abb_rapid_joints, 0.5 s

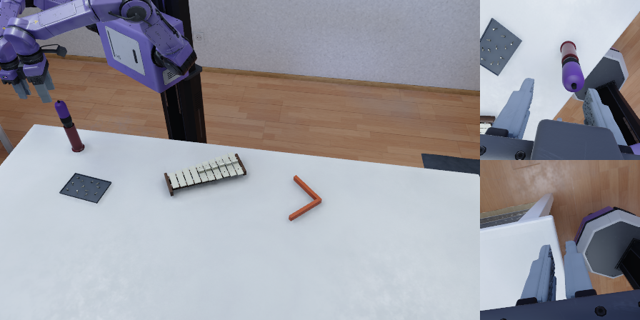R joints 128 52 57 110 81 97 81, 472 -222 141, 0 0 -100, -87 -49 0, 16. L joints 155 4 37 85 9 -92 26, 484 53 279, 0 1 -100, -62 -78 0, 60. Torso joints 630. Base. Camera 885 1217 1040, -53 -45 -72, -64 77 -1
T_ROB_R: MoveAbsJ [127.5,51.8,56.9,110.1,80.9,96.9,81.1], vmax, fine, tool0;
T_ROB_R: g_MoveTo 15.7;
T_ROB_L: MoveAbsJ [154.7,3.7,37.0,85.2,9.1,-92.2,26.3], vmax, fine, tool0;
T_ROB_L: g_MoveTo 60.4;
Set_torso [629.5];
Set_base [0.0,0.0,0.0];

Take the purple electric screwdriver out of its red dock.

T_ROB_R: MoveAbsJ [127.6,51.8,56.9,110.1,80.9,96.9,81.2], vmax, fine, tool0;
T_ROB_L: MoveAbsJ [156.7,3.7,38.2,92.8,6.8,-85.1,25.4], vmax, fine, tool0;
